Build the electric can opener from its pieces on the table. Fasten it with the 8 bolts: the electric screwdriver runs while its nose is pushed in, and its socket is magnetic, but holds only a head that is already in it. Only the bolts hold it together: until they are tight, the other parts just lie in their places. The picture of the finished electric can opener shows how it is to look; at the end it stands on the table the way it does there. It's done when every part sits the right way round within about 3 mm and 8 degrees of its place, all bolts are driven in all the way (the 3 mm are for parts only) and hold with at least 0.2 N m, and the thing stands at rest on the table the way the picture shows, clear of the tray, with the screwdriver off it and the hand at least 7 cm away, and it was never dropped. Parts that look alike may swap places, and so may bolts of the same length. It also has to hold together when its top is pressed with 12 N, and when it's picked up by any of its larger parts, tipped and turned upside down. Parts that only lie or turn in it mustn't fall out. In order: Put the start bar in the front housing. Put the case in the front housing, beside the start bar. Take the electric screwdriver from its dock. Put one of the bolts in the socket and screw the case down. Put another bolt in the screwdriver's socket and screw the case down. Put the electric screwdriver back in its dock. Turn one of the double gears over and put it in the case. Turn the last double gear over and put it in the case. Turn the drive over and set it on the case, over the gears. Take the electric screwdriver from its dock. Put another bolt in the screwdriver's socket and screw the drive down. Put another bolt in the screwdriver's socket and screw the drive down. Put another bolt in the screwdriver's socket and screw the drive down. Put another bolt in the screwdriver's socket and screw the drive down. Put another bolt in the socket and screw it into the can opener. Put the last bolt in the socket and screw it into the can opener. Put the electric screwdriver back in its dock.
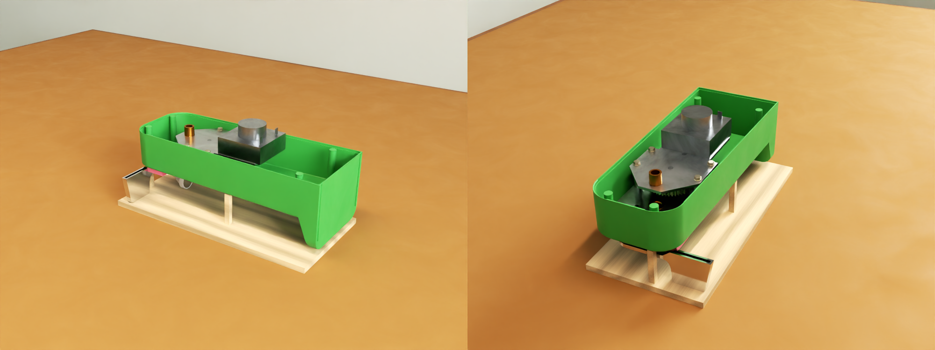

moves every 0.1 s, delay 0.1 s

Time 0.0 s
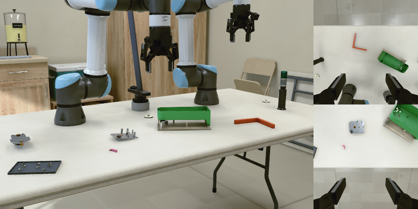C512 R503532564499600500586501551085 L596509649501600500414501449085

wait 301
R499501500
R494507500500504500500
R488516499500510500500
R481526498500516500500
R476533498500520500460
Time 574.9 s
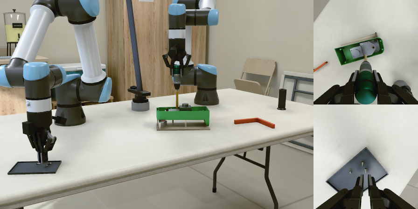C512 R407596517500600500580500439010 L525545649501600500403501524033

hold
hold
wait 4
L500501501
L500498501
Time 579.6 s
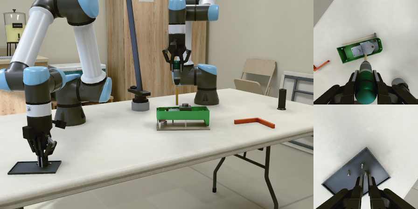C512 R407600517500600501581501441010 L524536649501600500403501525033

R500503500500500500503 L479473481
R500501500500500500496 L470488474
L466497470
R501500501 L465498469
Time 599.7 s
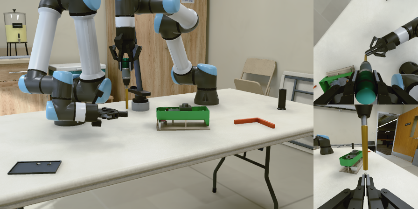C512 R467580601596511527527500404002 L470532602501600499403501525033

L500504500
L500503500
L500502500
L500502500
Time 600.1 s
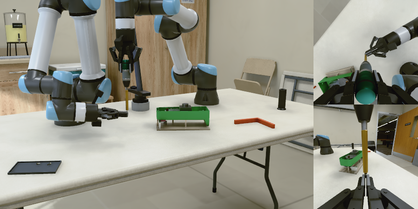C512 R467580601596511527527500404002 L470534602501600499403501525033

L500503500
L500504500
L500506500
L500506500
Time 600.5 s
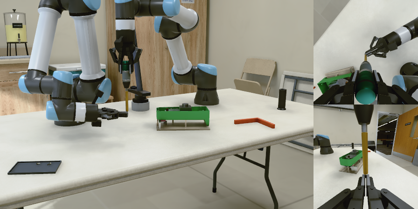C512 R467580601596512527527500404002 L470535602500600499403501525033

L500503500
R500498500500500499500 L500499500
hold
hold
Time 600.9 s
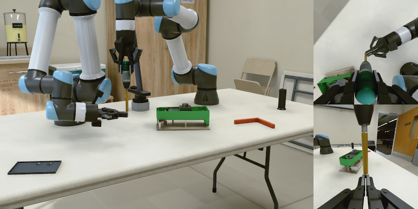C512 R467580601596512527527499404002 L470535602500600499403501525033

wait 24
L500500500
L500499500
L500496500
L500494500
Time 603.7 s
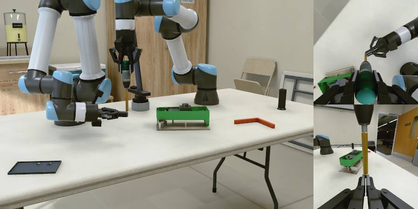C512 R467580601596511527527500404002 L470535602501600499403501525033

L500493500
L500494500
L500496500
hold
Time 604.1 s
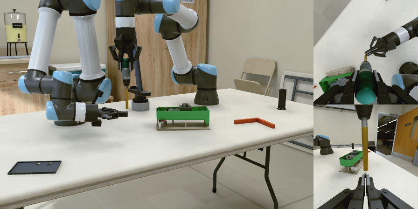C512 R467580601596511527527499404002 L470532602501600499403501525033

hold
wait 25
R500500500500500499500
R501501501501500494500 L501500500
R501501501502500492500 L501501500
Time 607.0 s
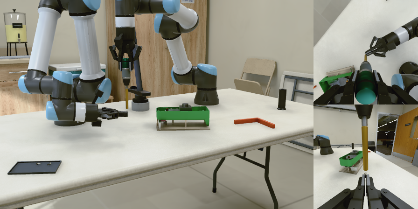C512 R467580601596510527527499404002 L470532602501600499403501525033

R500501500502500494500
R500500500
hold
hold
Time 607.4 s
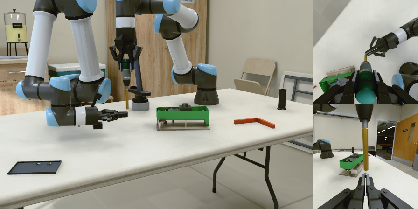C512 R467580601596502527527499404002 L470533602500600499403501525033

hold
hold
L500499500
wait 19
R500500500500501500500
R500500499500503501500 L500500500
R500500499500505502500
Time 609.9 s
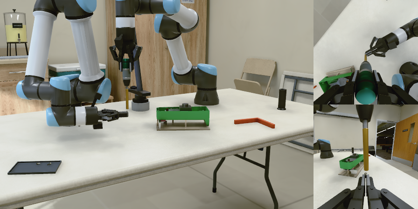C512 R467580601597503525525499403002 L470533602501600499403501525033

R500500500500504501500
hold
hold
hold
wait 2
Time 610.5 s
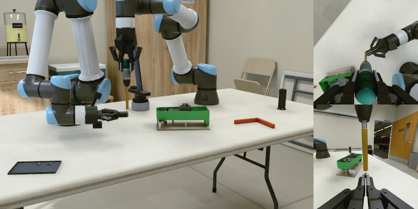C512 R467580601598504522522499402002 L470533602501600499403501525033

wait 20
L500500500
L500502500
L500503500
L500502500
L500501500
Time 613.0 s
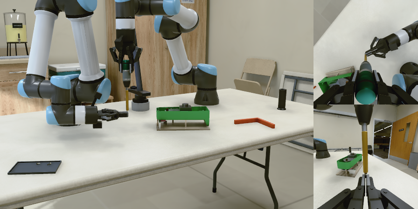C512 R467580601598504522522499402002 L470534602501600499403501525033

L500501500
L500502500
L500503500
L500505500
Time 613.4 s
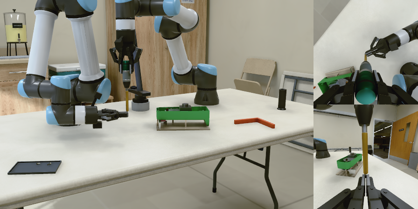C512 R467581601598504522522499402002 L470535602500600499403501525033

R500499500500500500500 L500507500
hold
L500502500
L500499500
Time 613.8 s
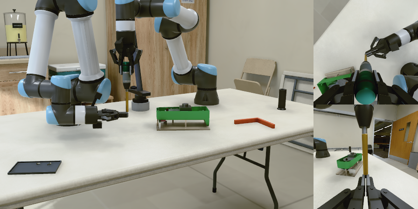C512 R467581601598505522522499402002 L470536602501600499403501525033

hold
hold
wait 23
R500500500500500500514 L500500500
R500500500500500500504 L500500501
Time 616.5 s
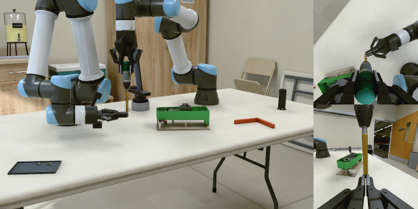C512 R467581601598505522522499402016 L470536602501600499403501525033

hold
hold
L499498500
L499497500
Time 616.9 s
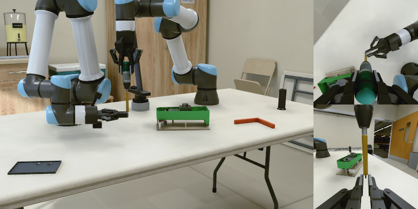C512 R467581601598504522522499402010 L470536602501600499403501525033

L500497500
L500496500
L500495500
L500494500
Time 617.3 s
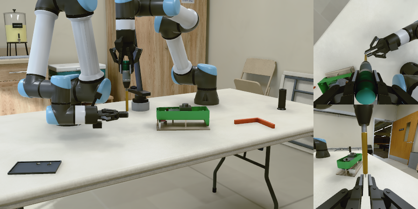C512 R467581601598504522522499402010 L470534603500600499403501525033

L501493500
L501492499
L500492499
hold
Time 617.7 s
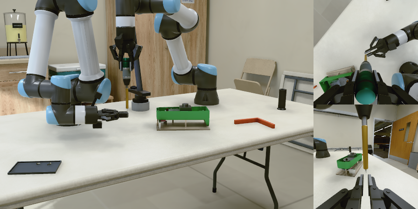C512 R467581601598504522522499402010 L470532602501600499403501525033

hold
L500499500
hold
hold
hold
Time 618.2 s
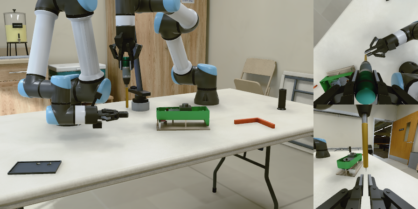C512 R467581601598504522522499402010 L470531602501600499403501525033

hold
hold
hold
hold
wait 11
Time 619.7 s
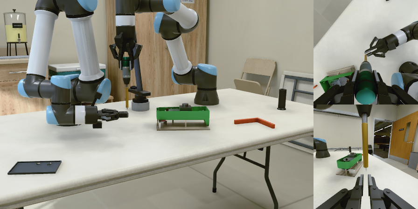C512 R467581601598504522522499402010 L470531602501600499403501525033

hold
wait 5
R497500499 L502499502
R488499497 L510500507
R478499492498497502500 L520500513
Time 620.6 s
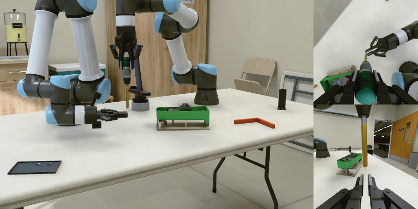C512 R465580600598504522522499402010 L472531604501600499403501525033

R471503480494492506500 L530500519
R469506469491487510500 L537499524
R469508462490484514500 L540499526
R471509459488483517500 L541499527
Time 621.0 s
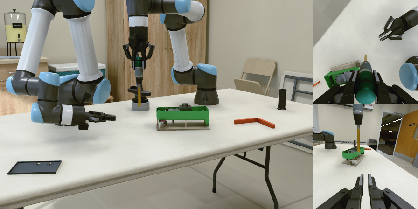C512 R452583588591521536538492408010 L487532613500600498403500525033

R471509456487484519500 L543500528
R471509456487485520500 L542500528
R470510455487487521500 L542500528501500499500
R470509455486489522500 L541501527
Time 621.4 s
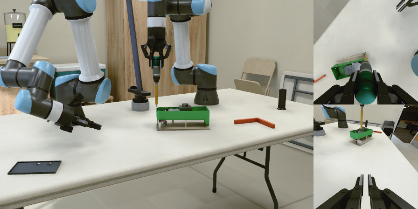C512 R439587569571552547560490420010 L505533626500600499403500525033

R470509456485490523500 L538504524
R469509455484492524500 L531508519
R470510455483494524500 L518512511501500500500
R470511456483496523500 L506513504
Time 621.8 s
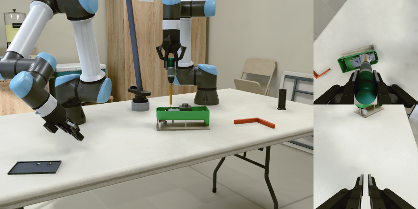C512 R426590550543581539571495430010 L518536634500600499403500525033

R470511455482497524500 L501508501
R470510457481499523500
R472509458480501521500
R475508462482502518500
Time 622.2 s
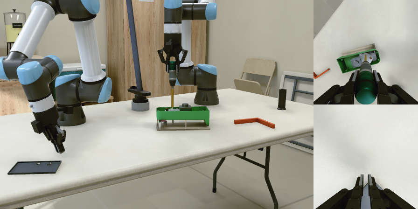C512 R413595531514598515573500432010 L519539634500600500403500525033

R483505472486502514500
R490502482490501510500
R495500491
hold
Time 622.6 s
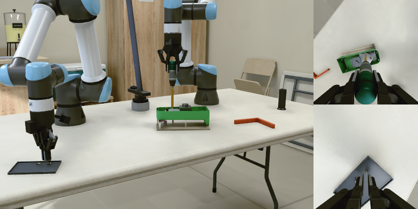C512 R408596523500600501572501430010 L519539634500600500403500525033

hold
hold
hold
hold
hold
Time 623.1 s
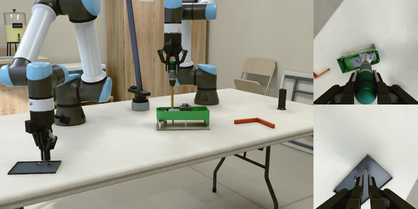C512 R408596523500600501572501430010 L519539634500600500403500525033

hold
hold
hold
hold
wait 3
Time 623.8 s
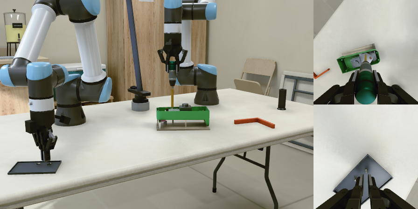C512 R408596523500600501572501430010 L519539634500600500403500525033

hold
hold
hold
hold
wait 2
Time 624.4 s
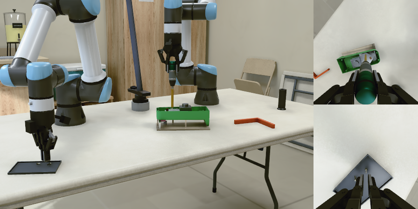C512 R408596523500600501572501430010 L519539634500600500403500525033

hold
hold
hold
hold
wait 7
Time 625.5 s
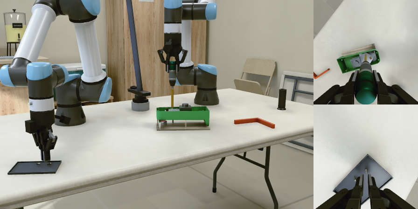C512 R408596523500600501572501430010 L519539634500600500403500525033

hold
hold
hold
hold
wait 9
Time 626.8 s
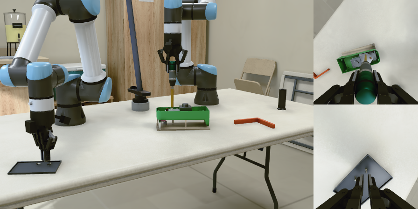C512 R408596523500600501572501430010 L519539634500600500403500525033

hold
hold
hold
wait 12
R501503499499499500500 L499501500
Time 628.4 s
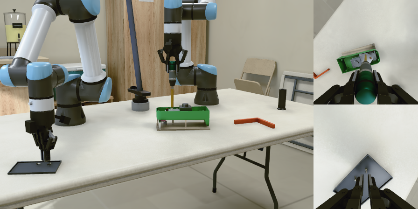C512 R408596523500600501572501430010 L519539634500600500403500525033

R501506499499496500500 L499504499
R501508500 L500505499
R500507500 L500505499
R500506500 L500504500
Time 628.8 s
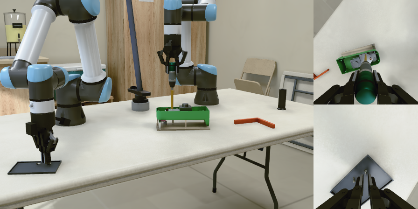C512 R408599522500600500574500433010 L518540634500600500403500525033

R500504500500500500503 L500502500
R500502500500500500503 L500501500
R500501500500500500494 L500501500
L500501500
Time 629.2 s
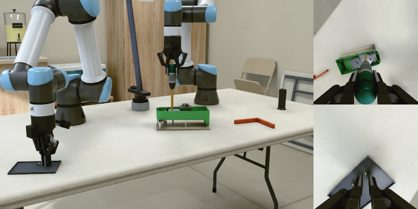C512 R408600522500600500574500433006 L518542634500600500403500525033

hold
R501500501
hold
R501500501
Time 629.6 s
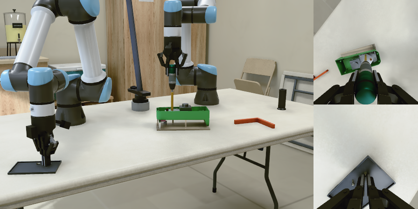C512 R408600523500600500574500433005 L518542634500600500403500525033

R501501501
hold
hold
hold
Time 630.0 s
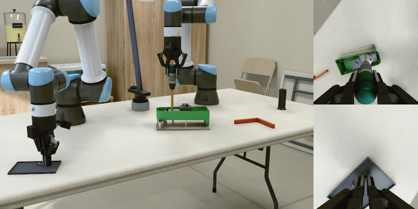C512 R409601523500600500574500433005 L518542634500600500403500525033

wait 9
R500500500500500500495 L500500500
L500502500
L500503500
L500504500
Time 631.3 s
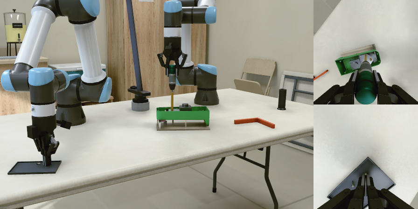C512 R409601523500600500574500433002 L518543634500600500403501525033

L499504500
L499506501
hold
L500505501
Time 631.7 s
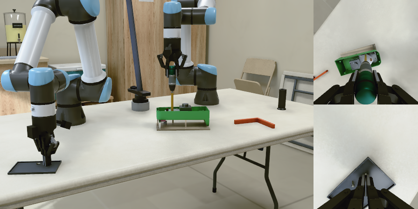C512 R409601523500600500574500433002 L518544634501600499403501525033

hold
hold
hold
hold
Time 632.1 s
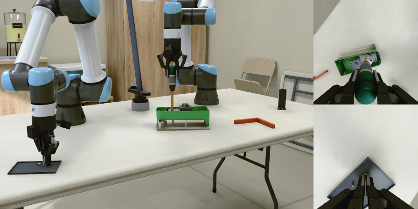C512 R409601523500600500574500433002 L518544634501600499403501525033

L500505500
hold
hold
hold
